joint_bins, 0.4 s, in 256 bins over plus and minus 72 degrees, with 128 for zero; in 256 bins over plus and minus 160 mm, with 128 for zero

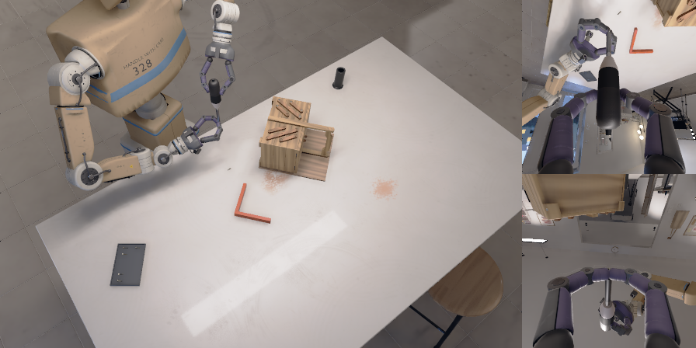R joints 28 38 -83 104 26 19 -52, 365 -12 967, 46 86 22, -88 47 2, 0, tips 0 -7 129, 0 6 130. L joints 114 23 -84 115 -57 8 33, 361 -15 1125, 19 -61 -77, 95 32 -2, 28, tips 0 22 145, 0 -23 146. Torso joints 507. Base. Camera 996 -780 2135, -28 47 -84, 85 52 0

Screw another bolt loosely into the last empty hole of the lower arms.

128 128 128 128 128 128 128 24 128 123 128 128 135 128 128 128 128 128 128 128 128 26 128 128 128 128 128 128 128 128 128 128
